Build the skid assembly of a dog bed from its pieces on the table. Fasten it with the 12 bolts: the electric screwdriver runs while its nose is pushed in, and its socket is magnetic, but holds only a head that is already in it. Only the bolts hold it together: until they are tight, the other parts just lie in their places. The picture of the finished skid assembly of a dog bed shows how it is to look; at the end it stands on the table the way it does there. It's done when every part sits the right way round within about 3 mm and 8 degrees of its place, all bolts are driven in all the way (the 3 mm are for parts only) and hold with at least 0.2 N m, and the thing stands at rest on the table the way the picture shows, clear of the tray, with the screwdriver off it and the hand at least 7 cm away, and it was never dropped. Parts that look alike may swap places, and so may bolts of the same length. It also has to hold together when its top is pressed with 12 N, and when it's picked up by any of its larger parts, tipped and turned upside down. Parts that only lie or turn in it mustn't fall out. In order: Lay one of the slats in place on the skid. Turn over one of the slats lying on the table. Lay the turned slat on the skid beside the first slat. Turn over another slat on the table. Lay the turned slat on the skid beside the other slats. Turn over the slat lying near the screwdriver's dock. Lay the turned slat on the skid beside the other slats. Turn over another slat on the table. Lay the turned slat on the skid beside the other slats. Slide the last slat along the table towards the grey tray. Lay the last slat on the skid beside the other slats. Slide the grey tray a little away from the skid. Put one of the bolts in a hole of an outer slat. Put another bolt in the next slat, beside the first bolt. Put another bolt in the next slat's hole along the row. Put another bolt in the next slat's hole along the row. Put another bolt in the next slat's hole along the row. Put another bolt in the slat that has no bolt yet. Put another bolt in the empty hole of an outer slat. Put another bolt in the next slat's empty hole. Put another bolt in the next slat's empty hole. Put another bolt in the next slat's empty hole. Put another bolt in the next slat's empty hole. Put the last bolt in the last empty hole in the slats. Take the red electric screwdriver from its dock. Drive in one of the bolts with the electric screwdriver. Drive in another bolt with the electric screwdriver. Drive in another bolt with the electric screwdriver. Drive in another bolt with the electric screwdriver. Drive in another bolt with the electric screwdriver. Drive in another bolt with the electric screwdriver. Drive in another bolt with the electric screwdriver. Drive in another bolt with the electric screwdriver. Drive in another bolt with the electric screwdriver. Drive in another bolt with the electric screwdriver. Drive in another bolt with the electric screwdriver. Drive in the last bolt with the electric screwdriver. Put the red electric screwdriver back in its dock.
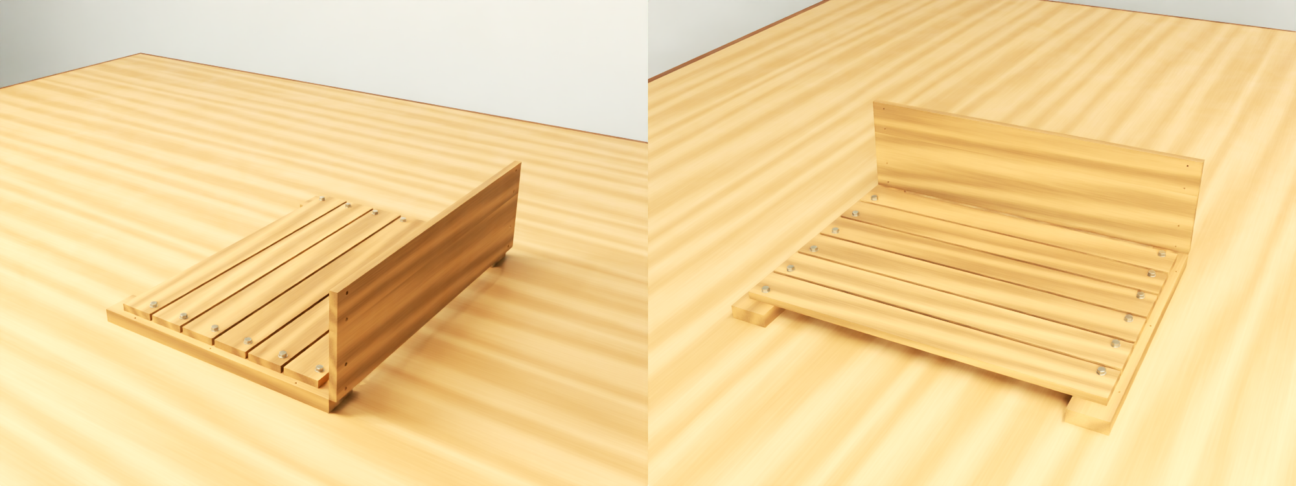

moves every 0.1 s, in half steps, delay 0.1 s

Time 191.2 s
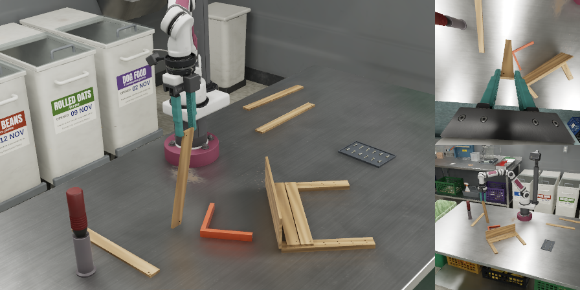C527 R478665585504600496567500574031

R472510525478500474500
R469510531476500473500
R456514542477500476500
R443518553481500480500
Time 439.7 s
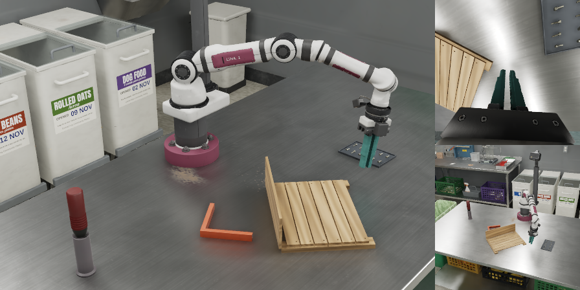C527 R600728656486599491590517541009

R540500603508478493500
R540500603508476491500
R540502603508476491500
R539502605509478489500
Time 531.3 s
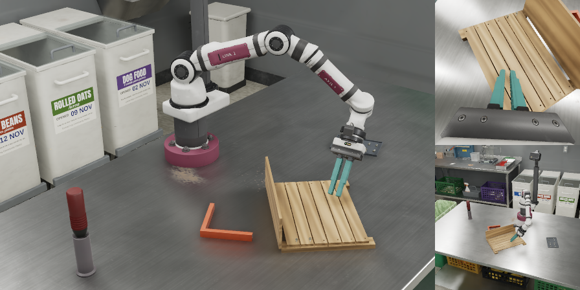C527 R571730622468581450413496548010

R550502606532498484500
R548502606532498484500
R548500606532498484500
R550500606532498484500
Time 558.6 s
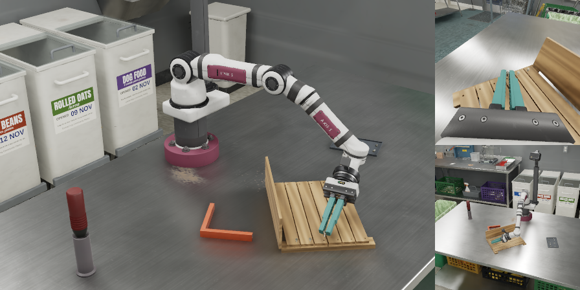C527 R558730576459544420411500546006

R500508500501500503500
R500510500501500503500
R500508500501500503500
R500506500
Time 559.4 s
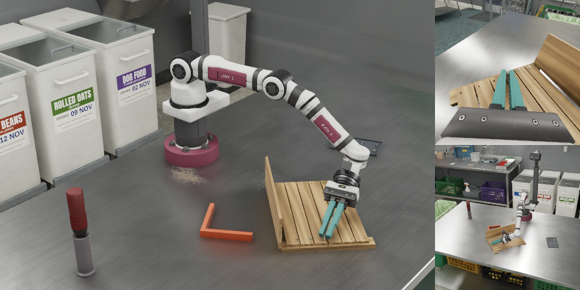C527 R558733576458544420411498546006

R500504500
hold
hold
hold
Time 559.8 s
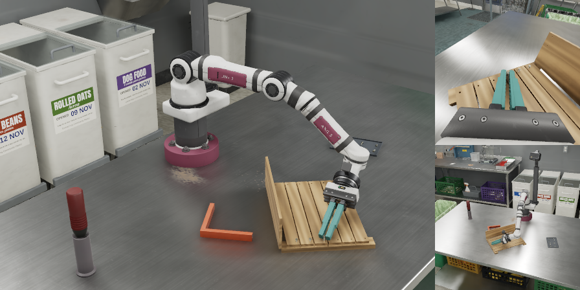C527 R558734576458544420411498546006

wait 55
R500500500500500500515
R500500500500500500504
R501498503
R507484511
R513470526504500498500
R527474554513500494500
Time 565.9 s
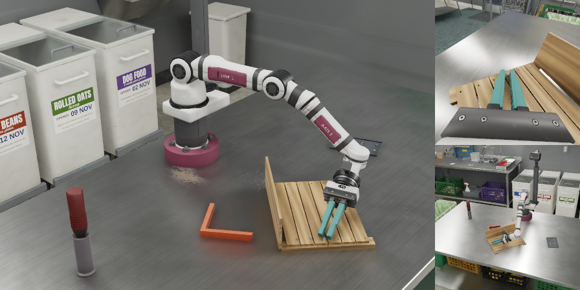C527 R558733577458543420411498545010

R539486584524500490500
R548496601529500489500
R550502606531500486500
R549504608532500484500
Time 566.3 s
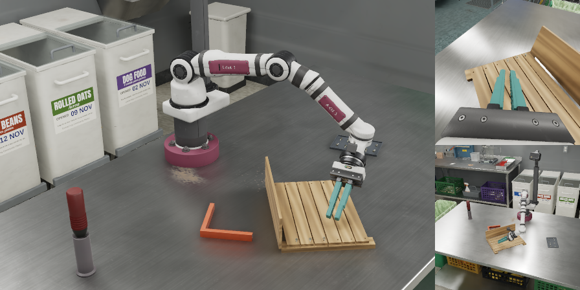C527 R566729593462556427411497545010

R548504610534500485500
R548504610534502485500
R550504611535502483500
R550504611535500483500
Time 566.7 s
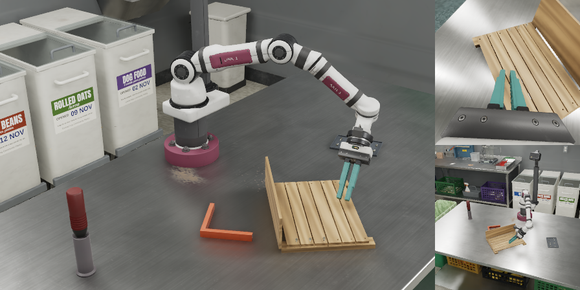C527 R576729616469575441410498544010

R550502611533500482500
R551502614534500480500
R551504616536500481500
R552502615536502481500
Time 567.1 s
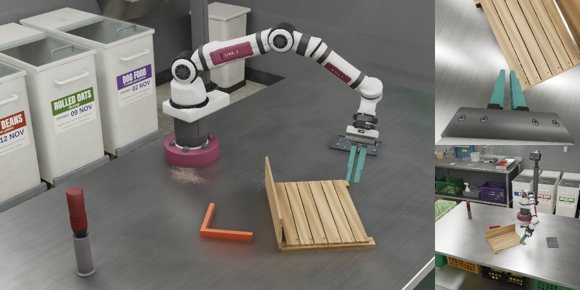C527 R586730639480589460410499543010

R553500613535502483500
R553500613536500481500
R551500612536500481500
R551498614536500481500
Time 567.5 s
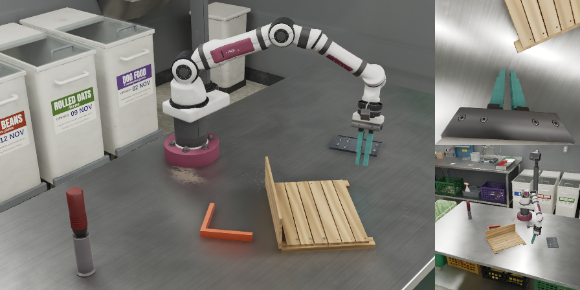C527 R597730663492598482410500544010

R553496613535500483500
R555494614535502483500
R553494613535502483500
R548496606533502482500
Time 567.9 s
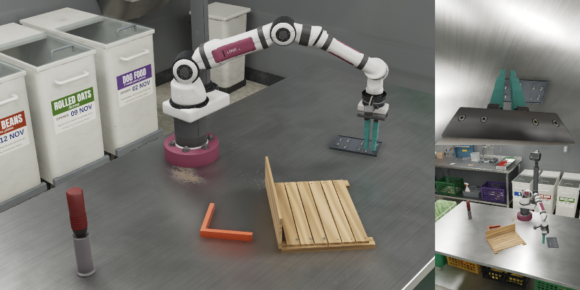C527 R608729686503600506411500545010

R541500590529500485500
R528514560519500490500
R516526528
R507520511
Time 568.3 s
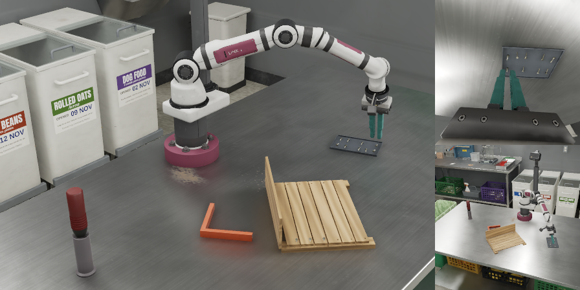C527 R616729704512596524411500545010

R502508504
hold
hold
hold
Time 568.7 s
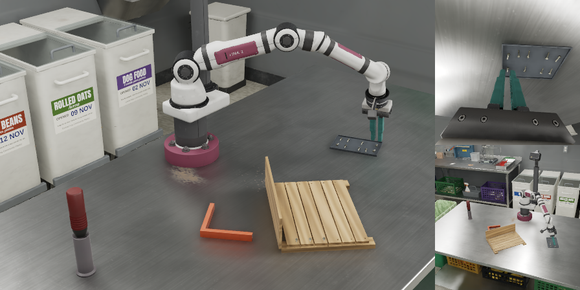C527 R617732706513596525411500546010

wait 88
R501504503
R504510505
R505516507
R504518509
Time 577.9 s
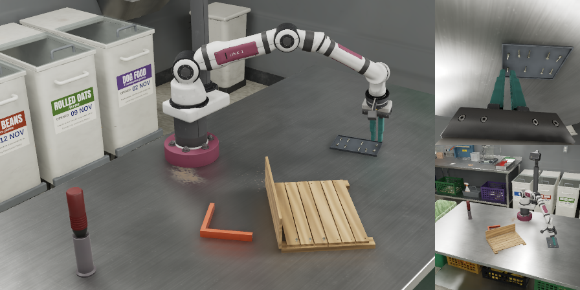C527 R617733706513596525411500545010

R501518510
R500518509
R495514509
R491506508
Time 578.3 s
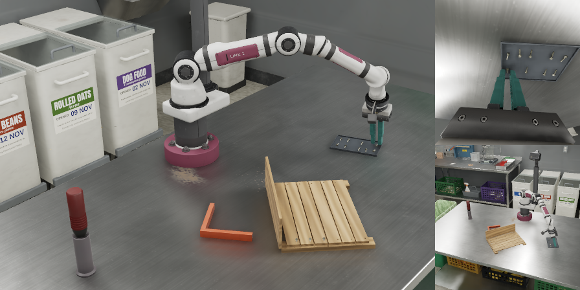C527 R618736708513596525411500545010

R490500506
R491500504
R495500502499500502500
R497500501
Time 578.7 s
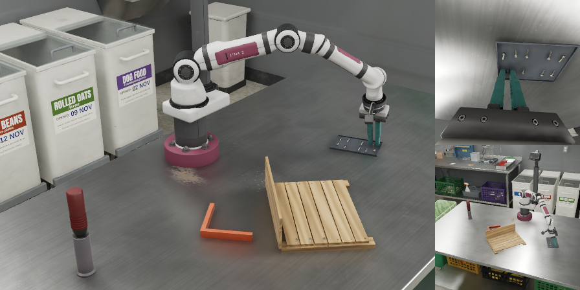C527 R616737709513596525411501546010

hold
hold
hold
hold
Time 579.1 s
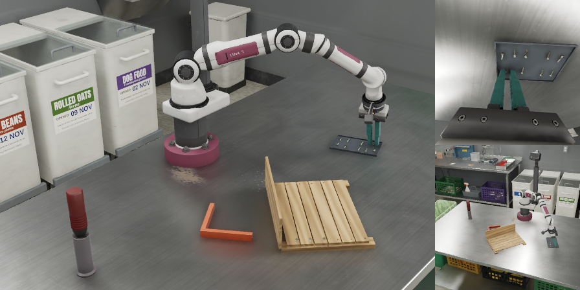C527 R616737709512596524411500546010

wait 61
R500500500500506500500
R500500500500512500500
R501500498500518500500
R503498499500522500500
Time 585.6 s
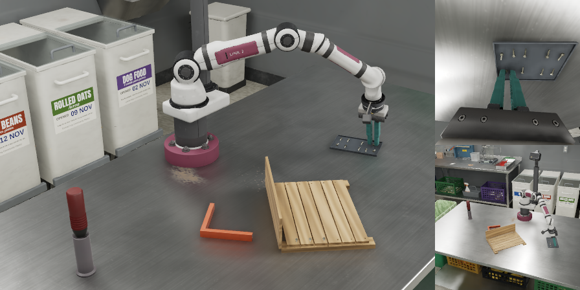C527 R616737709514596524414500551010

R501498498500524500500
R501500498500526500500
R501500498500526500500
R501500498501524498500
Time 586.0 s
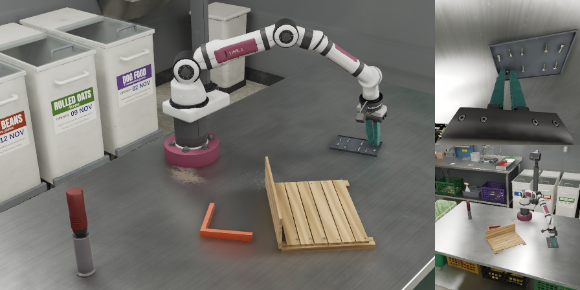C527 R616737709518596521424500565010

R501500498501520498500
R498500499500516500500
R498502499
R501506498500504500490
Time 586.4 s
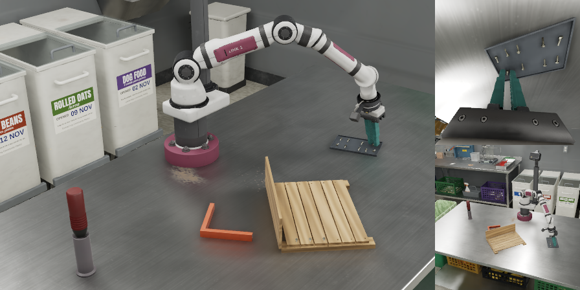C527 R616737709521596518434500575010

R501508498
R500504500
hold
hold
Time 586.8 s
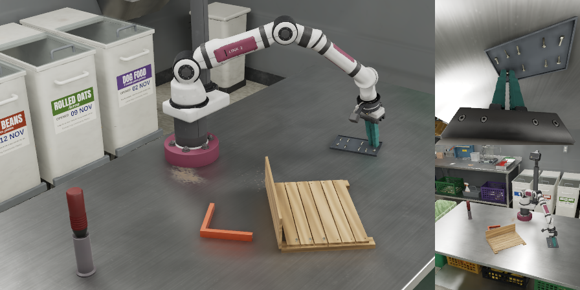C527 R616738708521596518435500576006

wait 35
R500496500
R499480497
R494468485495498502500
R484474452485494506500
R472488420476490510500
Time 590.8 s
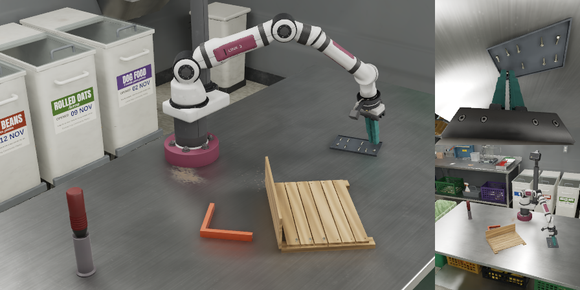C527 R616735707521596517434501575006

R462496400470486513500
R458496391467486514500
R457496389466488515500
R457496389466488515500
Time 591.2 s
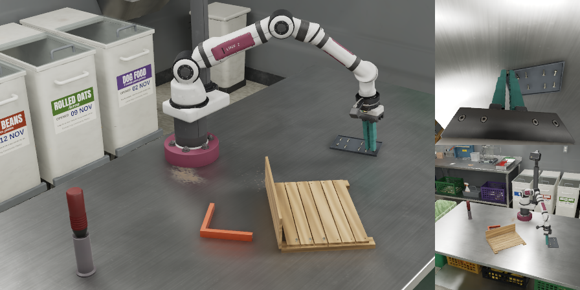C527 R609733688513599501427509568006

R457496389465488517500
R457494389467488518500
R457492389466488520500
R459492390466488520500
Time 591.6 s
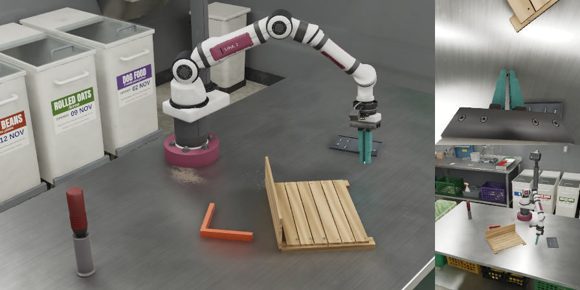C527 R600732665503598479420515559006

R457492389466490520500
R459492390466490520500
R459492390466490520500
R459490390468490521500
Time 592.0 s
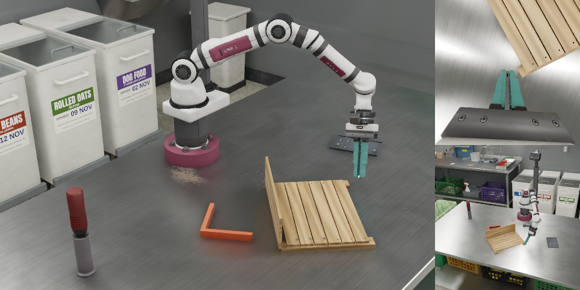C527 R591731642493590458414516548006

R459488390468490521500
R459488390467492522500
R461488390468492521500
R461488390468492521500
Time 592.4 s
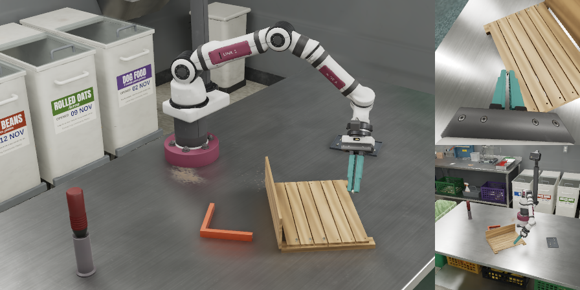C527 R582729619484577438409512539006

R461488390468492521500
R462488393468494521500
R461488398469494519500
R464494406471494518500
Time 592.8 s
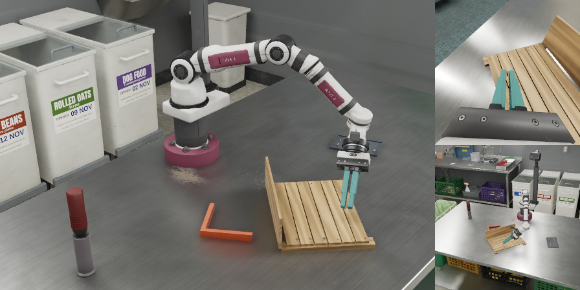C527 R574726596477559423406506533006

R470508423479494513500
R479518444486496508500
R487524465493498505500
R495522481
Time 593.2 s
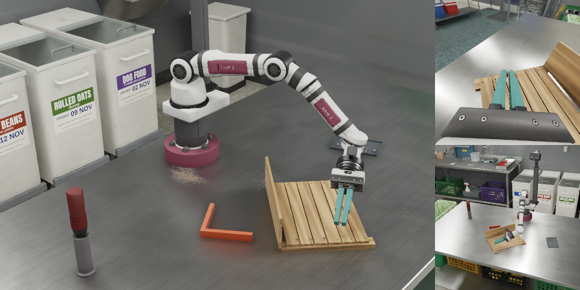C527 R567727579474545414404501529006

R499514493
hold
hold
hold
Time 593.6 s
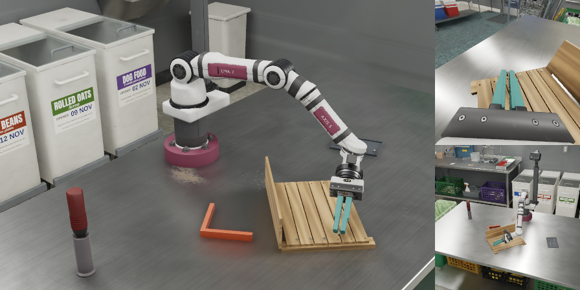C527 R566730577474543414404501529006

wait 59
R498502499
R498506499501500503500
R498508499502500504500
R500508500502500504500
R500508500
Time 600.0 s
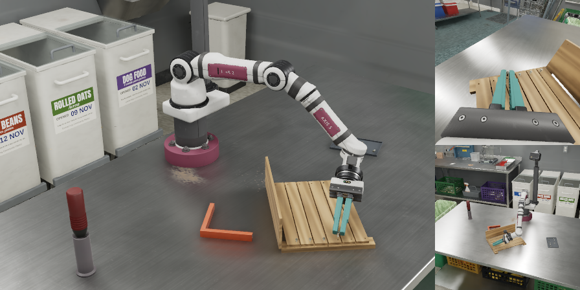C527 R566731577473544414404499529006

R500506500
R500506500
R500506500
R500506500
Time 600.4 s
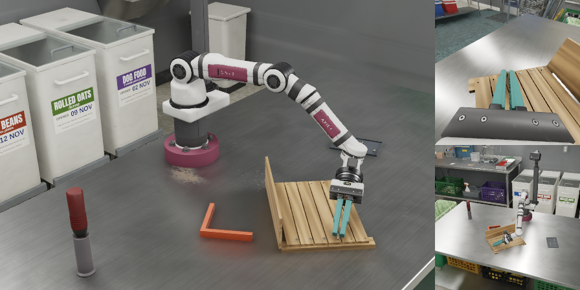C527 R566733577473544414404498529006

R500504500
R500504500
hold
hold
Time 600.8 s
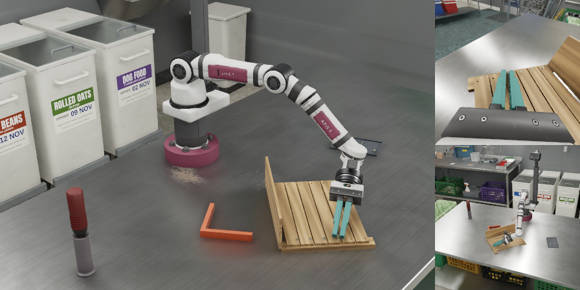C527 R566734577473544414404498529006

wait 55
R500500500500500500514
R500500500500500500504
R501496503
R502480513501502498500
R507468525499504493500
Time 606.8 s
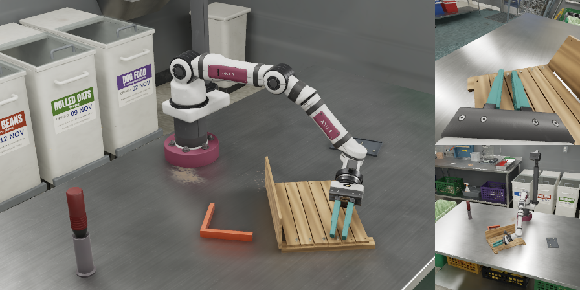C527 R566734577473544414404498529013

R513474537498510483500
R519486548499516474500
R520496555497518469500
R519498556498520467500
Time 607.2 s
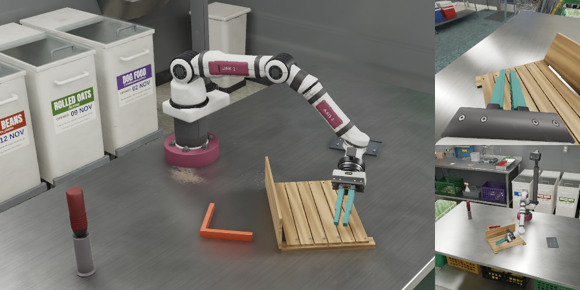C527 R569729584473546416407509535010

R517502556498520467500
R518502554498520467500
R516500553498522467500
R515500555498522467500
